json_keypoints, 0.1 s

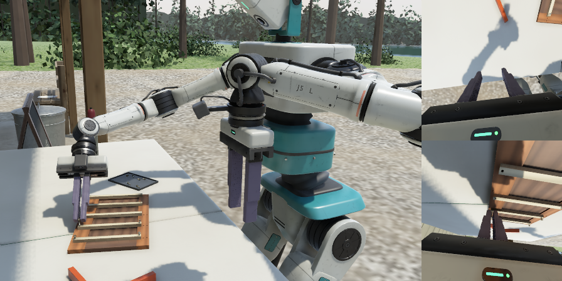R 623 -29 799, 15 69 -71, -98 22 0, 6. L 340 330 938, 0 0 -100, 0 -100 0, 56. Base. Camera 656 948 1257, -36 -90 -26, -93 37 2
{"right": {"points": [604.3, -111.5, 883.9, 635.4, -31.9, 798.7, 609.9, -26.1, 798.7]}, "left": {"points": [340.9, 330.3, 1058.1, 340.4, 292.3, 938.1, 340.5, 368.0, 938.0]}, "base": [0.0, 0.0, 0.000]}

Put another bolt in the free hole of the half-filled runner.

{"right": {"points": [603.2, -111.4, 880.3, 631.3, -31.1, 795.1, 611.8, -26.7, 795.2]}}
